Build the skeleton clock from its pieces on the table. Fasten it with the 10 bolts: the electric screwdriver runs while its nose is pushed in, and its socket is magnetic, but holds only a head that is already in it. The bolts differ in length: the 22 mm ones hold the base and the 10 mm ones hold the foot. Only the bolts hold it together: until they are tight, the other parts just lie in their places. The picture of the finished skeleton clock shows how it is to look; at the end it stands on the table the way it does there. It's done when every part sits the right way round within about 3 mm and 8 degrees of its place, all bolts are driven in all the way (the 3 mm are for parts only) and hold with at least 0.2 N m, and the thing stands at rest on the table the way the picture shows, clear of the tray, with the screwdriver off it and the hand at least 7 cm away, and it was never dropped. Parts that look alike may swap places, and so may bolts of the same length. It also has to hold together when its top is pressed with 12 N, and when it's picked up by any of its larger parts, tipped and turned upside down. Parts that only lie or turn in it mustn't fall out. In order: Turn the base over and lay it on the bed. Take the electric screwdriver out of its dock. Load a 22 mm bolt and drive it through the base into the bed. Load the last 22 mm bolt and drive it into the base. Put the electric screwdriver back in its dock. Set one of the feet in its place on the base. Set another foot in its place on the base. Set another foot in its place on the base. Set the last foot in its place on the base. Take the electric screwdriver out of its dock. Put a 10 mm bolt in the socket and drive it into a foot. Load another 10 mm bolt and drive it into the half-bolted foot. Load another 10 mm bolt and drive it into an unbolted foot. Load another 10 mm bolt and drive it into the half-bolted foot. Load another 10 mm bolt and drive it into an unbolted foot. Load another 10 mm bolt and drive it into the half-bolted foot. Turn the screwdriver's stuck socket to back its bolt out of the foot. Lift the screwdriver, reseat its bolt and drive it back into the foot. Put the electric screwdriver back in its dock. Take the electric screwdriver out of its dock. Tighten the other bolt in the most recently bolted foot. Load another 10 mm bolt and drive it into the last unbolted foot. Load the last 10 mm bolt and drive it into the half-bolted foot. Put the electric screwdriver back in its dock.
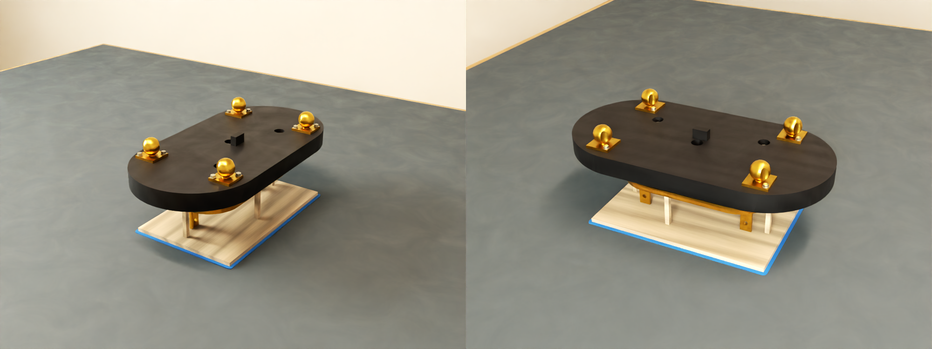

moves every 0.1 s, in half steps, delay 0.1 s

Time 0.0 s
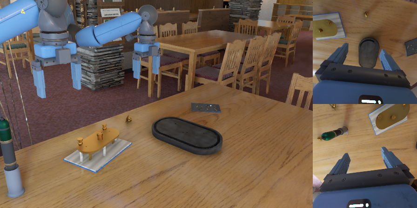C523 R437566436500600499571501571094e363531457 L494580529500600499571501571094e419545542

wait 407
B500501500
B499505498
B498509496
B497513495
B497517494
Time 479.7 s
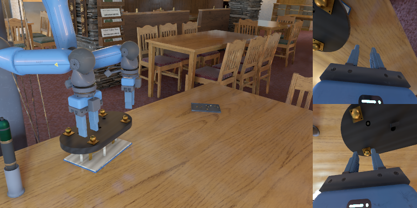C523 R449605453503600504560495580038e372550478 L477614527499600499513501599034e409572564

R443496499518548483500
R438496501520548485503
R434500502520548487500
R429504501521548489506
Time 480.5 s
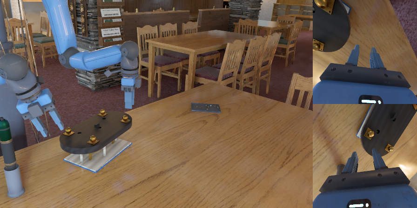C523 R421605452534592519592463515044e337570484 L477614527499600499513501599034e409572564

R428506491527544490500
R429510487529544490504
R432512480529544490500
R438512475529542490500
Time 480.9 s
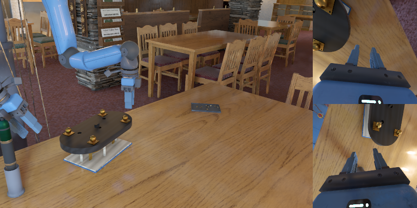C523 R405606450549584523587457476048e321574492 L477614527499600499513501599034e409572564

R441510475531542491500
R447508472533542491504
R454508467533540489500
R464508461533538489500
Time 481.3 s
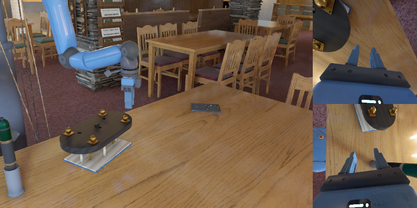C523 R392608444562574524569461440052e314574498 L477614527499600499513501599034e409572564

R473508458535536489500
R486504450537536488504
R499500439539536488500
R510498436537532488500
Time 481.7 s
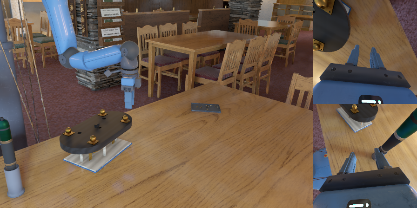C523 R386610435575562522545476414056e315574497 L477614527499600499513501599034e409572564

R517500437533526489500
R518502447525522490500
R514500461517516493500
R507498479510508497505
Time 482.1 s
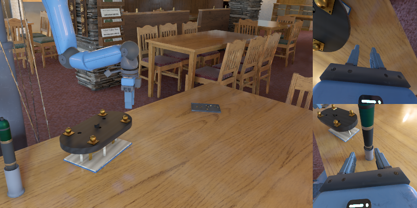C523 R389610421585550520525496403056e317573486 L477614527499600499513501599034e408572564

R503498491504504499500
hold
hold
R500500502500500500497
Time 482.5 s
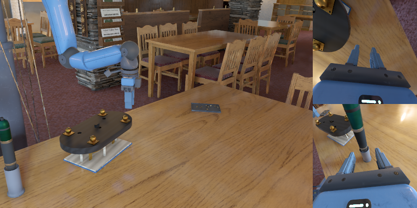C523 R390610418586548518521500402061e318573484 L477614527499600499513501599034e408572564

hold
hold
R498500500500500500507
hold
hold
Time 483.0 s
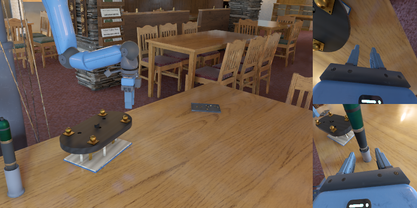C523 R390610419586548518521501402058e318573484 L477614527499600499513501599034e408572564

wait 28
R502498500
R512502502
R525506506500500498500
R534508511
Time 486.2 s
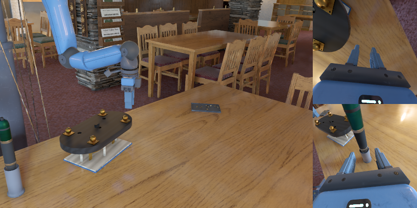C523 R392611419586547518521501402058e318573484 L477614527499600499513501599034e409572564

R538508512500500500493
R534506513502500500500
R530502512502500500486
R528500508
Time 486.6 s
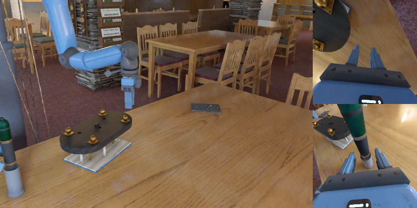C523 R400612422586547519521501402058e320573484 L477614527499600499513501599034e408572564

R523500507
R515500504
hold
hold
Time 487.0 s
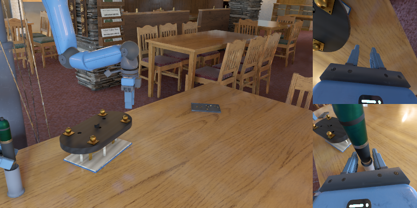C523 R404612423586547519521501402044e321572484 L477614527499600499513501599034e408572564

R500500500500500498460
R500500500500500498460
R498500500500500500469
hold
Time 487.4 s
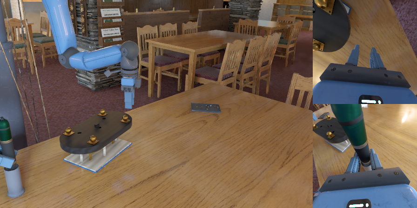C523 R404612423587546519521501402031e321572484 L477614527499600499513501599034e409572564

hold
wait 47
R500492500
R500484500
R500472498
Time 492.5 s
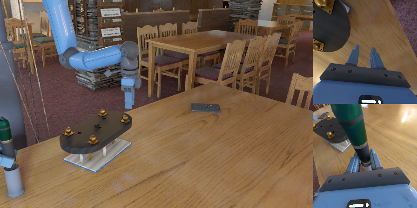C523 R404612423587546519521501402031e321573484 L477614527499600499513501599034e408572564

R500462500
R500448500
R500434500
R500424500
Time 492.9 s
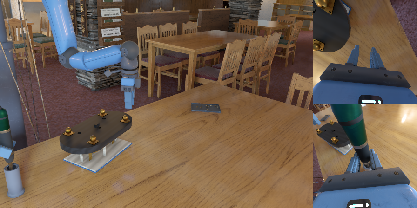C523 R404603422586547519521501402031e321573484 L477614527499600499513501599034e408572564

R500418500
R504422489498500498500
R508432474493500495500
R512448470491498495500
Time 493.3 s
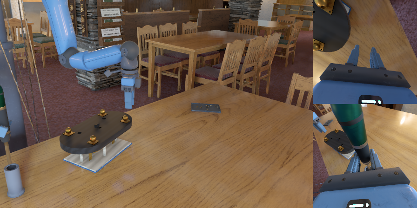C523 R405586421587546518520499402031e321572483 L477614527499600499513501599034e409572564

R512464474491500495500
R507478483
hold
hold
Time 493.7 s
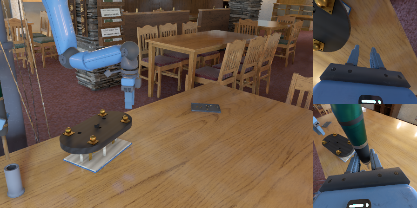C523 R407579416588545516520494402031e323571478 L477614527499600499513501599034e409572564

hold
hold
B501502499
B503509497
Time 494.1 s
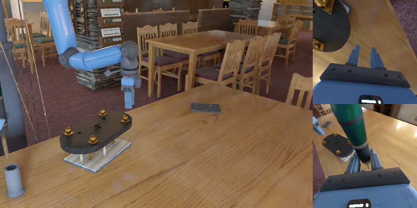C523 R407579416588545516520494402031e323571478 L477614527499600499513501599034e408572564

B506521493
B509534489
B513545485
B516553483
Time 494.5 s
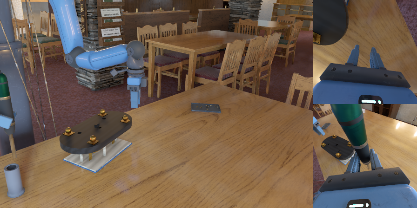C523 R412579419589544513518494402031e330571482 L486613528500600499515501599034e417572567

B517557481
B517558480
B517557480
B516554482
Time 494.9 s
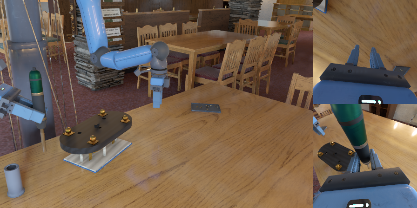C523 R430579426589545508512494401031e349571494 L509614532499600499521501598034e440572574

B514548484
B512539487
B508528491
B504516495
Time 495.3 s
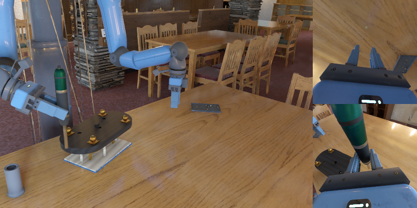C523 R443579432589545504507494400031e366571503 L527614533499600499525501597034e461572578

hold
hold
hold
hold
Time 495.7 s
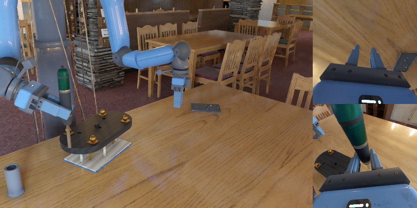C523 R443579432589545504507494400031e369571505 L528613533499600499526501597034e465572579

hold
hold
hold
hold
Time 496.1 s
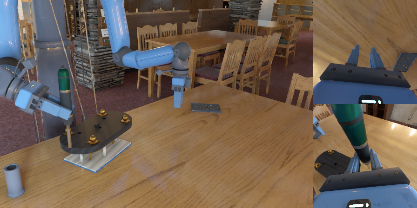C523 R444579432589545504507494400031e369571505 L529614533499600499526501597034e465572579

hold
hold
hold
hold
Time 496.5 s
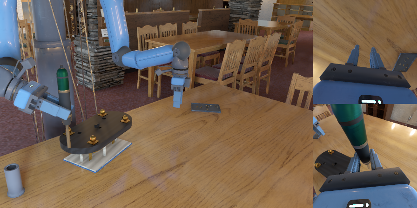C523 R443579432589545504507494400031e369571505 L528614533499600499526501597034e465572579

hold
hold
hold
hold
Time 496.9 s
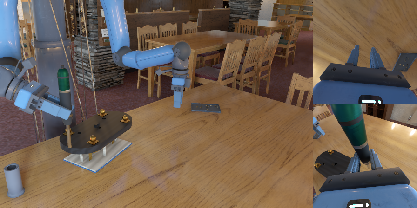C523 R444579432589545504507494400031e369571505 L528614533499600499526501597034e465572579

hold
hold
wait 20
L500500502500500500503
L503500508500506500500
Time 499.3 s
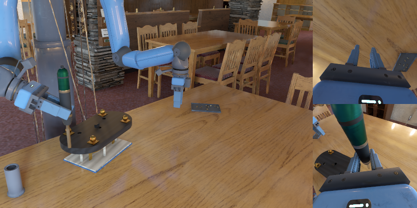C523 R443579432589545504507494400031e369571505 L528614533499600499526501597034e465572579

L508502515500514500497
L514504526500526500500
L518504540500536500494
L524506551500544500504
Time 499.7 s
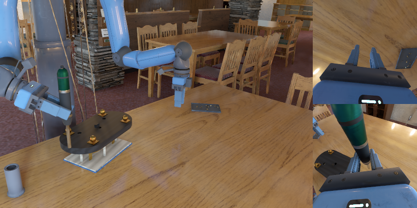C523 R443579432589545504507494400031e369571505 L531614537499600499540501592034e465573580

L529510558500552500490
L532514562500558500500
L534514564500560498493
L534512566502560498500
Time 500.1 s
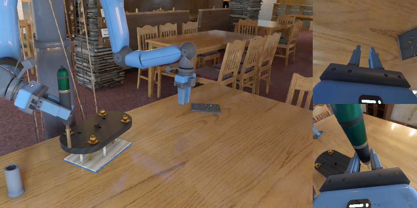C523 R443579432589545504507494400031e369571505 L537617550499600498573502569021e466573583

L533512568502560500497
L533510568500560500500
L532508566500560500497
L532508566502560498500
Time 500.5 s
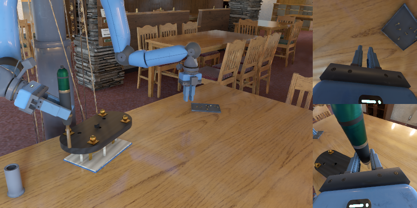C523 R443579432589545504507494400031e369571505 L545620565499600498596501529015e468573585

L535508568502560498497
L534510566500558500500
L536510561500558500500
L531512554502552500500
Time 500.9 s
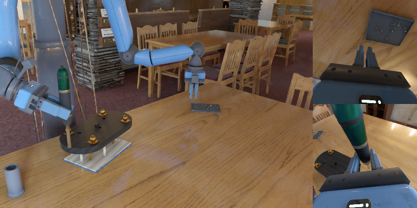C523 R443579432589545504507494400031e369571505 L552622579499600499599500485012e472572587

L525512545502542498500
L517520530500530498500
L508526515500518500503
L501522506
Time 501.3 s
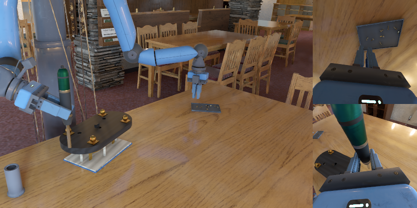C523 R444579432589545504507494400031e369571505 L557626587500600499591499458012e477570589

hold
L500500500500500498494
hold
hold
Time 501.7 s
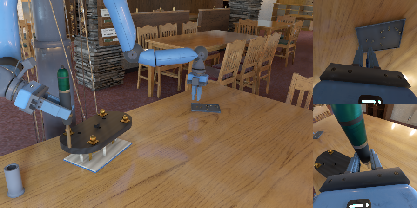C523 R444579432589545504507494400031e369571505 L558628588500600499590499456015e477570589

L498500500500500500504
hold
hold
hold
L500498502
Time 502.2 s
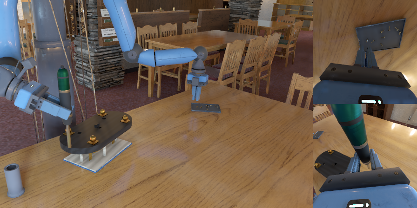C523 R443579432589545504507494400031e369571505 L557628588500600499590499456009e477570589

hold
hold
L500500500
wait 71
L502510500500502500500
L504528501500504500500
L504536501500504500500
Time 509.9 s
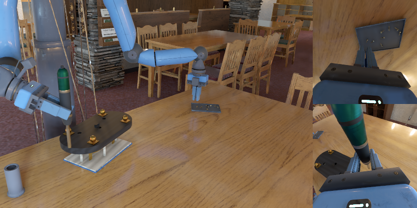C523 R443579432589545504507494400031e369571505 L558629588500600499590499456009e477570589

L502536502
L502530502
L500520500
L500512500
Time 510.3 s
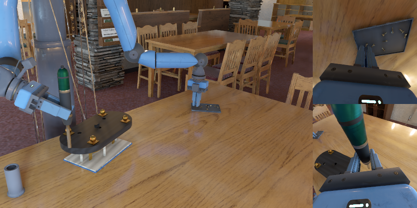C523 R444579432589545504507494400031e369571505 L558637588500600499589499454009e478570589

L500510500
L500506500
hold
hold
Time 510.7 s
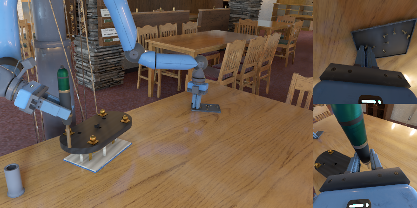C523 R443579432589545504507494400031e369571505 L558639588500600499589499454009e479570589

L500500502500500500491
hold
hold
hold
hold
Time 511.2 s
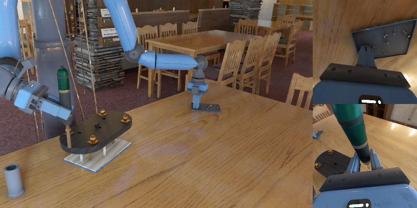C523 R443579432589545504507494400031e369571505 L558639588500600499589499454002e479570589

hold
hold
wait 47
R500498502 L498498498
R503494510 L495486495498498500500
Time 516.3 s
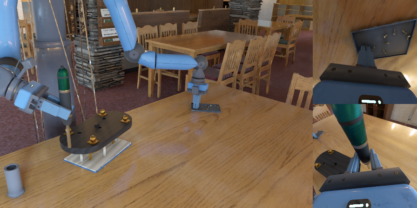C523 R443579432589545504507494400031e369571505 L558639588500600499589499454002e479570589

R507490519 L492472487496492501500
R509488531502498500500 L483470470490482503500
R512486541502496500500 L473476454483474507500
R515482548502496500500 L464476439477464510500
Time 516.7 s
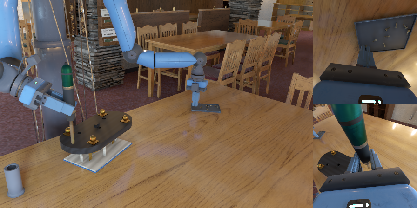C523 R445578437589545505508495400031e369572507 L556634583499600494593499463002e476571589

R518480554502496502500 L458472425474454514500
R519480556 L449468421475452520500
R519482558502496500500 L443466420476452526500
R515480556504496499500 L439468420477452532500
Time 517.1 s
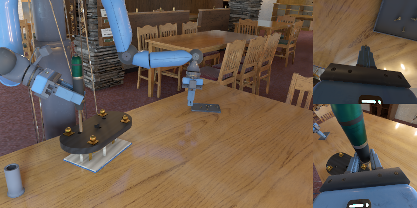C523 R449574448588546507510496401031e368573513 L546628567493596475600506495002e471572588

R513478557504496499500 L440468422479452536500
R515478556502496500500 L438466425483454537500
R517478556502496500500 L436466429488456540500
R519476556502496500500 L433468429491458544500
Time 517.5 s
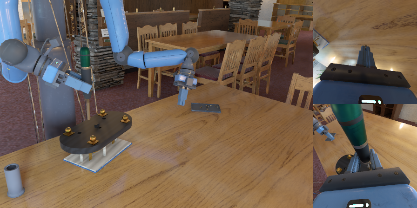C523 R453570461588546510513498401031e367574519 L532620550480588457590534527002e465573587

R519476556502496502500 L433470429491460544500
R518478552502496502500 L433472431495462545500
R515480546 L433474435497462549500
R510484537502498500500 L431474436500464551500
